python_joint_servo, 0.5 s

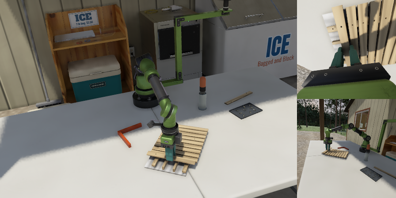R joints 14 58 19 56 -41 82 -74, 569 -54 812, 0 -1 -100, -80 60 0, 22. Camera 1477 -346 1622, -85 20 -49, 27 96 -8
arm.servo_j([0.247, 1.012, 0.334, 0.970, -0.711, 1.422, -1.283])
arm.gripper.move(0.022)

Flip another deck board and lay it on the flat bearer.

arm.servo_j([0.242, 1.026, 0.333, 0.973, -0.708, 1.403, -1.269])
arm.gripper.move(0.020)
